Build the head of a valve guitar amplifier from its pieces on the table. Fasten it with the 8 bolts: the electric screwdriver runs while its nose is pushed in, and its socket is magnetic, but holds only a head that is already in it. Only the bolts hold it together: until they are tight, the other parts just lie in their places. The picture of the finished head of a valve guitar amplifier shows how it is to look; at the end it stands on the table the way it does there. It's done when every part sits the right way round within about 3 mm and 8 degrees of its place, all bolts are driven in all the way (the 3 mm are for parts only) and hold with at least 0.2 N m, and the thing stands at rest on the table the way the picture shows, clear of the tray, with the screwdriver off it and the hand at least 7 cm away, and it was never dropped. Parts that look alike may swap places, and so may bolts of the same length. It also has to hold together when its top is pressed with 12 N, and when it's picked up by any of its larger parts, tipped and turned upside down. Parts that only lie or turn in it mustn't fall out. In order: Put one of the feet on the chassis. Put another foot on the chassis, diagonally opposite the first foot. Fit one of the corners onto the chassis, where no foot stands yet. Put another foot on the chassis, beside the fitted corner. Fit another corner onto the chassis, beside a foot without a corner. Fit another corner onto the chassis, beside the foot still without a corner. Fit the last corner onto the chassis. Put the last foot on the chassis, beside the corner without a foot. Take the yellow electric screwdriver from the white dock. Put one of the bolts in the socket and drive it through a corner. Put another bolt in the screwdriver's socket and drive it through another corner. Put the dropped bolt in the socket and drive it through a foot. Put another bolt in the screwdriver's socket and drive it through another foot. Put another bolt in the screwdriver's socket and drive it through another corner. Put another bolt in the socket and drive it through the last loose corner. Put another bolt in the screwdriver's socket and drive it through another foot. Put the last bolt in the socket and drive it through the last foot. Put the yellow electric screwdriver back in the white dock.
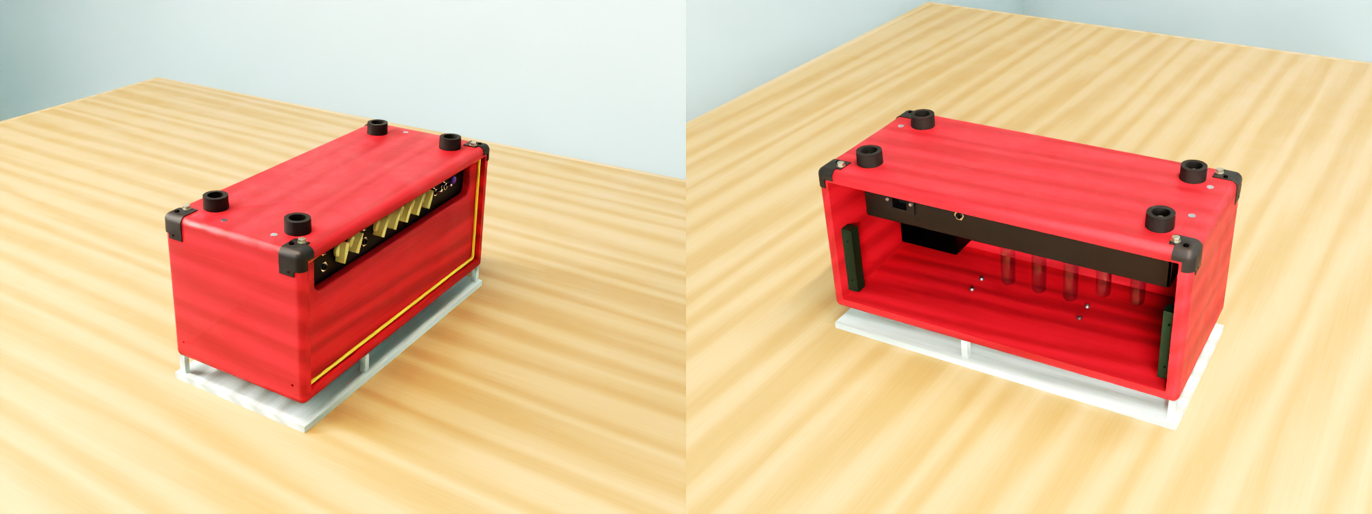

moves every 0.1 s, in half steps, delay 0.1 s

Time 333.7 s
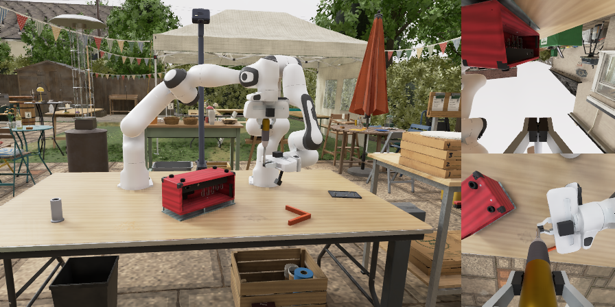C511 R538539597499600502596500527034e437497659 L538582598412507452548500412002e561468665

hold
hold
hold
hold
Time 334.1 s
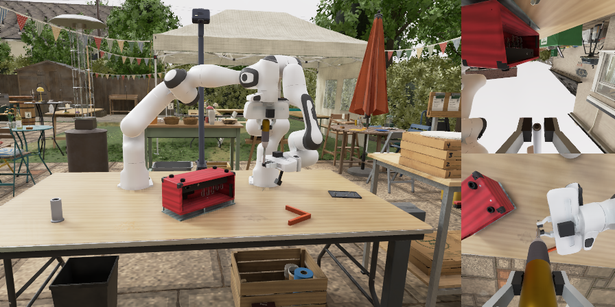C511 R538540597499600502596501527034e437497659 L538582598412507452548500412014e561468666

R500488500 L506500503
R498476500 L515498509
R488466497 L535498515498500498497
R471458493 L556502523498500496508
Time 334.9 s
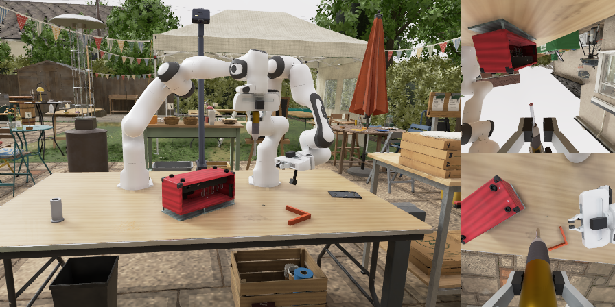C511 R524532594500600502596500527034e429488663 L557585604413516453546489412012e566469667

R395502482 L598536505479516442500
R395506480 L594538503482520440500
R404508479 L586536502483520444500
R417504482 L572532503486520452500
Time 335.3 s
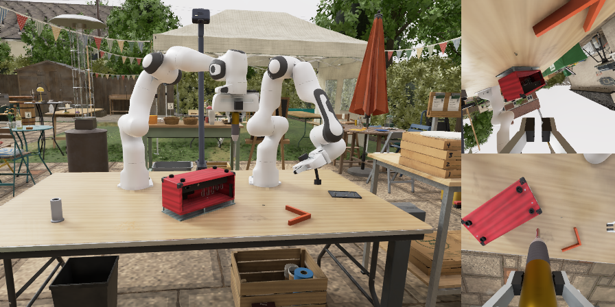C511 R501533590500600502596500527034e411475666 L578592605420544459524462411008e568469668

R427502485e428470479 L564528504490520459500
R427502485e455484510 L564528506492522459500
R419500482 L569528513492524455500
R415494484 L572528521490528453500
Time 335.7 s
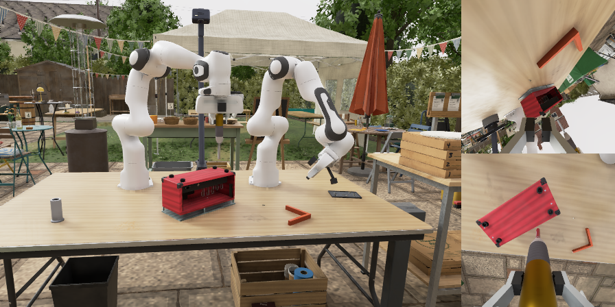C511 R485534587500600503596500527034e397468664 L592598607431564467496451413008e569469667

R405496481500502502500 L577528532491534451500
R401500481 L580530544495538449500
R398502476e497508552 L577528554497542449500
R396502474 L573526559499544450500
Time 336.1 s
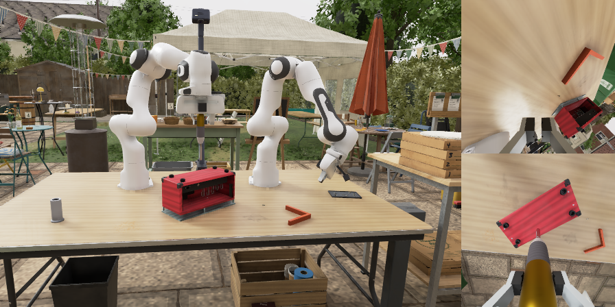C511 R465535582500600503596500527034e394469676 L609604614450584479457454422008e570469667

R396502476 L568524565503546452500
R400508476e497508530 L566524569506548454500
R408514479 L568526569508548457500
R417522482 L570528567512546461500
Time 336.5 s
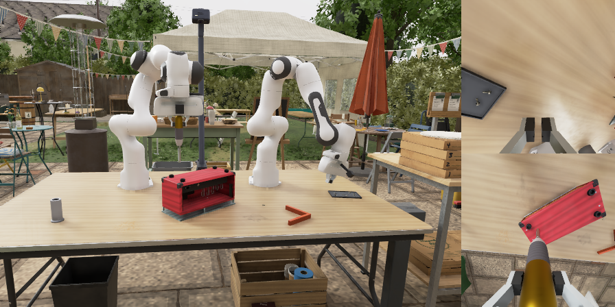C511 R443537577500600502596500527034e393470684 L624609629476597493421476444008e570469669

R441528488 L566534565511538469500
R469530493 L559540560508526477500
R488524497e506502501 L540542544505514486500
R496516498 L522540526505508492500
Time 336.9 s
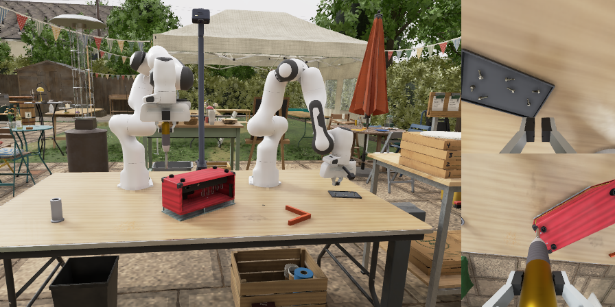C511 R432544575499600503596500526034e392470685 L637616642495600504407497464008e576472665

R500508498 L509530513
R500504500 L501520506
L502510502
R500500500 L500506502
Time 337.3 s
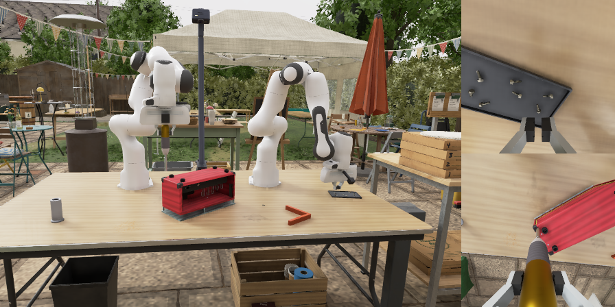C511 R432546575499600502596500526034e393470685 L638622644497600505406499467008e581476660

L500502500
R500498500
hold
hold
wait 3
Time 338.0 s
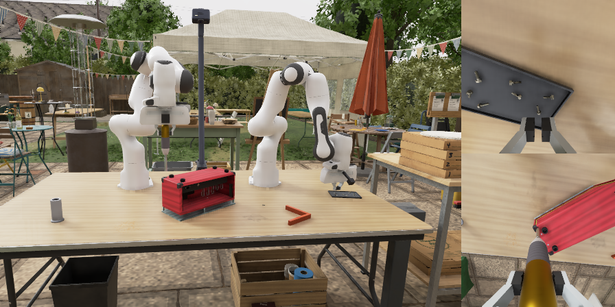C511 R432546575499600502596500526034e393470685 L638622644497600505406499467008e582476659

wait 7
L504500500500502500500
L510498503498508500500
L516496506498518500500
L518494506498530500500
L520494506500540500500
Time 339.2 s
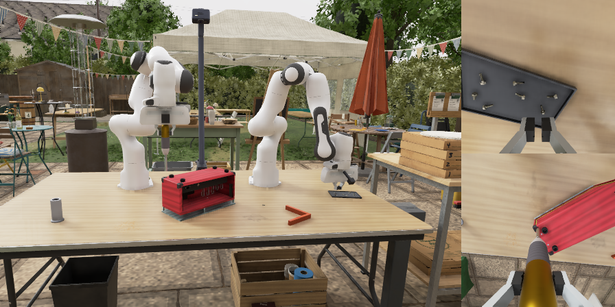C511 R432546575499600502596500526034e393470685 L640622645498600505404499473008e583476660

L522496504498550500500
L522496504498558500500
L522496506498560500500
L522496506498560500500
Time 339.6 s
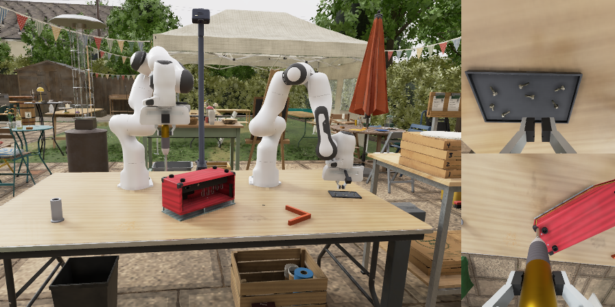C511 R432546575499600502596500526034e393470685 L644621646499600504400499510008e585476663

L521496508500560500500
L521496508500560498500
L521496508500558498500
L522498506500556500500
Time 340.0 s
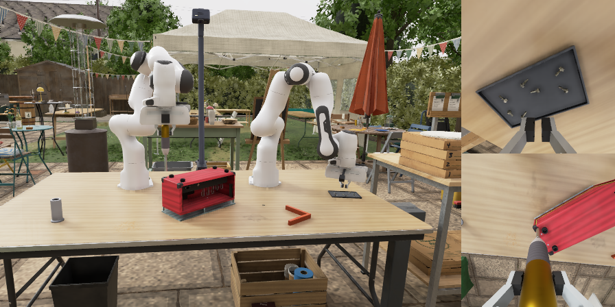C511 R432546575499600502596500526034e393470685 L649620647502600504415500553008e587476666

L520498506500552500500
L517500508500546498500
L518504506500534498500
L514510503500522500500
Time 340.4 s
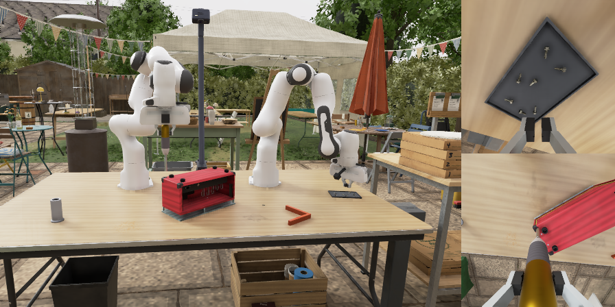C511 R432546575499600502596500526034e393470685 L653620649504600503443500582008e590477669

L508512501
L502512502
L500508500
L500504500
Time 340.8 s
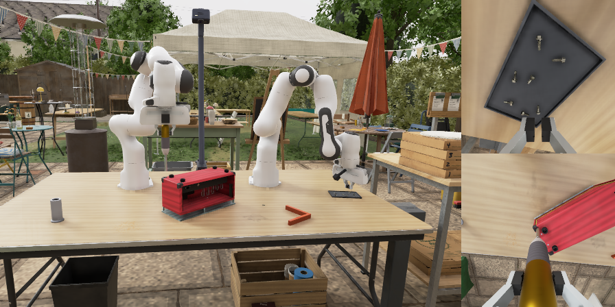C511 R432546575499600502596500526034e393470685 L655622650504600503452499588008e593479670

hold
L500502500
hold
hold
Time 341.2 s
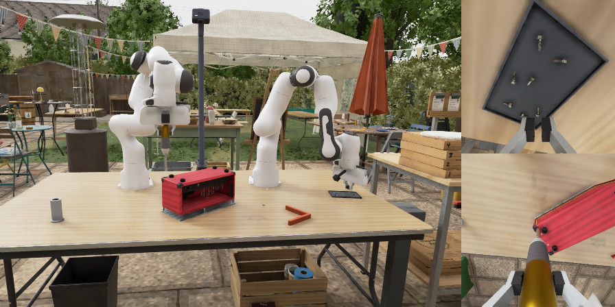C511 R432546575499600502596500526034e393470685 L655623650504600503451500587008e593479669

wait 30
L500502500
L502510500500502498500
L502518500
L500522500502502500500
L502518500
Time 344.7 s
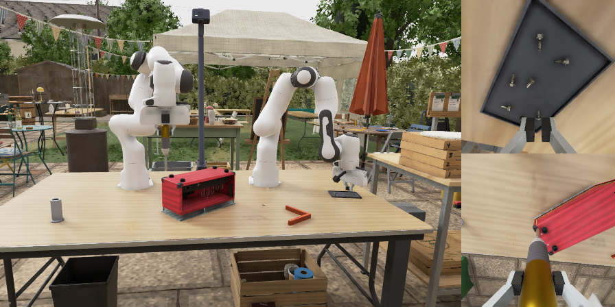C511 R432546575499600502596500526034e393470685 L655625650505600503452500588008e595481668

L502516500
L502510500
L500508500
hold
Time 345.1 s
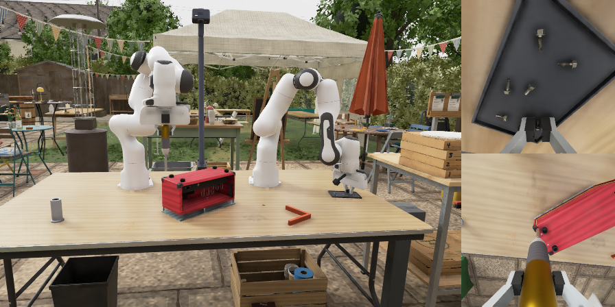C511 R432546575499600502596500526034e393470685 L655628650505600504453499588008e598483667

hold
hold
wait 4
L500502500
L500504502500500500497
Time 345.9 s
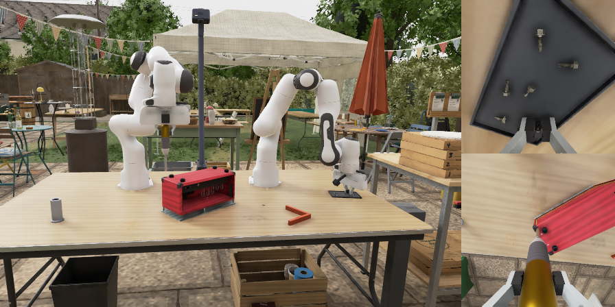C511 R432546575499600502596500526034e393470685 L655628650505600504453499588008e598483667

hold
hold
L498504500
hold
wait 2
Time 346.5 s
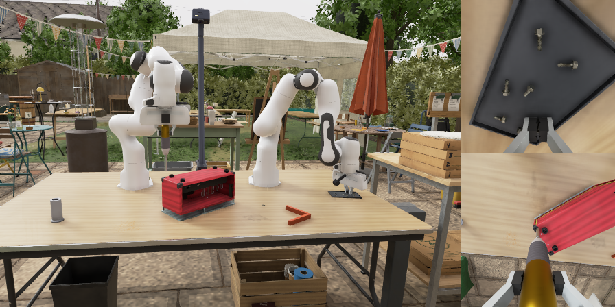C511 R432546575499600502596500526034e393470685 L655628650505600504453499588002e598483667

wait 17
R502496500 L498502500
R506486501 L498490500
R510474503 L494474497
R518456506 L487454489498496500500
R529444507 L472444477498490504500
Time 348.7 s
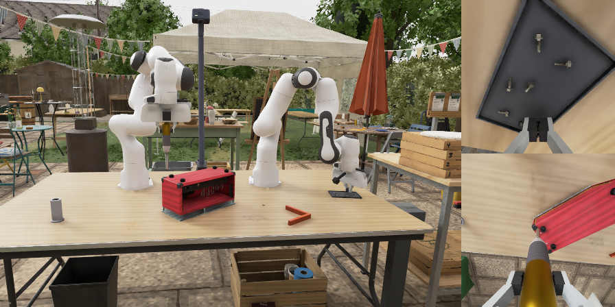C511 R433542575499600502597501526034e393470685 L654625649505600504452499588002e596481668

R545434510e504502502 L454446459493476511500
R559432514 L437456444490462517500
R575436515 L431468439490452523500
R587448514e505494472 L437474440491446527500
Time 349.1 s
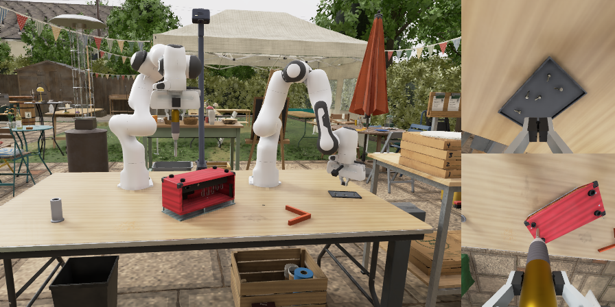C511 R444529578499600502597501526034e393471686 L644614640496600498435499576002e584474671

R597464519 L441482448493444531500
R600480522500500498500 L444484452495444534500
R600490522e508494461 L442486454499444536500
R598496521 L442486452501444536500
